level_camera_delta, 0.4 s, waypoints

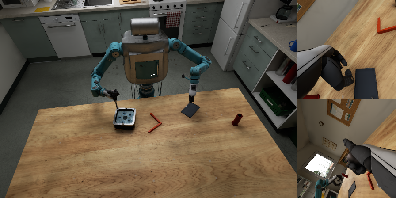R -219 871 870, 92 -27 27, 30 7 -95, 0, tips 66 95 79, 21 31 68, 5 32 59. L 294 999 876, 0 100 0, 13 0 99, 6, tips 18 -32 107, 18 -62 108, 6 -44 74. Base. Camera 1902, -2 75 67, 100 3 0

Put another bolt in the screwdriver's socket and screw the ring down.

R502503501t498500500i500501496m501503498 L500500500500500501499t500501500i500501500m500500500 B500500500
